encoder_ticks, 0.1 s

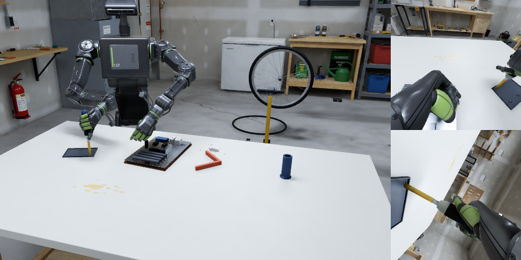R joints 49 9 -61 73 -30 -84 2, 641 -162 911, 34 -90 -27, 93 37 -5, 0, tips 65 96 78, 21 30 71, 5 29 61, -11 28 56, -27 37 70. L joints 74 30 -95 58 119 -31 13, 638 96 857, -17 -62 -77, -98 15 10, 0, tips 21 -44 80, 17 -47 124, 6 -44 74, -10 -40 66, -22 -38 60. Torso joints 424. Base. Camera 2142 323 1476, -93 4 -36, 4 100 0
2601,2147,1350,2873,1701,1097,2068,0,65,96,78,21,30,71,5,29,61,-11,28,56,-27,37,70,2894,2388,963,2704,3399,1697,2197,0,21,-44,80,17,-47,124,6,-44,74,-10,-40,66,-22,-38,60,424,0,0,2048

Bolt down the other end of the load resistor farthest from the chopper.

2603,2142,1351,2867,1700,1092,2068,0,64,96,80,21,30,69,5,31,59,-11,29,53,-27,38,67,2894,2388,963,2704,3399,1697,2196,0,22,-44,80,17,-47,124,6,-43,75,-10,-40,65,-22,-38,60,424,0,0,2048
